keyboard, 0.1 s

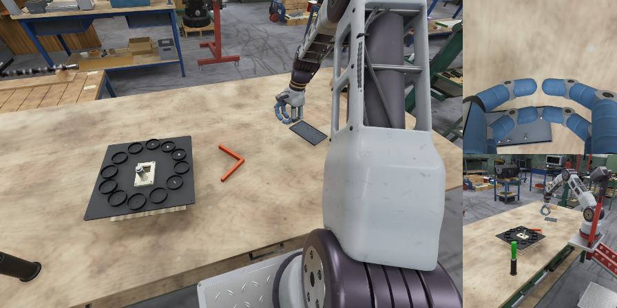R 229 528 667, -10 99 -5, -53 -1 85, 5, tips 19 -10 131, 18 10 130, -18 10 131, -18 -10 131. Base. Head -16 48. Camera 614, 0 74 67, 100 0 0

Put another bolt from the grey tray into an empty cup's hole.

> d17 f9 w6 e2 x1
